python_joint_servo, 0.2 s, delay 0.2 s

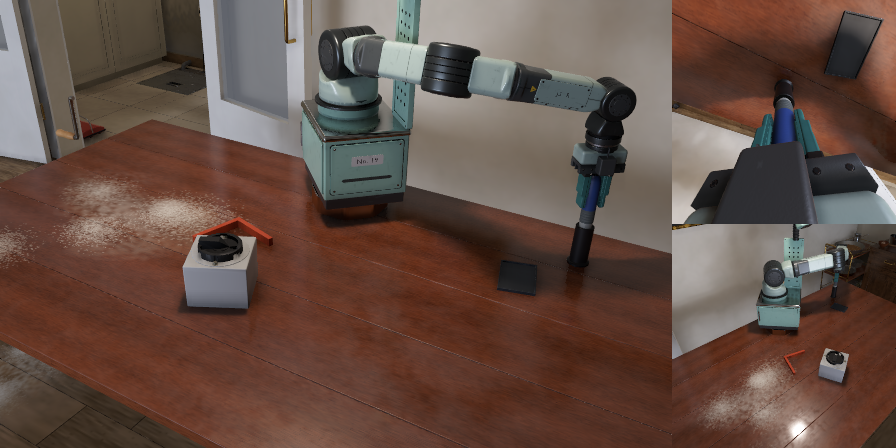R joints -102 80 75 74 -76 78 93, -422 392 154, -1 0 -100, 98 -18 -1, 30. Camera 419 1519 820, -21 -85 -49, -97 24 1
arm.servo_j([-1.772, 1.398, 1.309, 1.299, -1.334, 1.362, 1.631])
arm.gripper.move(0.030)

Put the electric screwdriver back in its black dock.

arm.servo_j([-1.774, 1.398, 1.309, 1.300, -1.334, 1.362, 1.633])
arm.gripper.move(0.046)
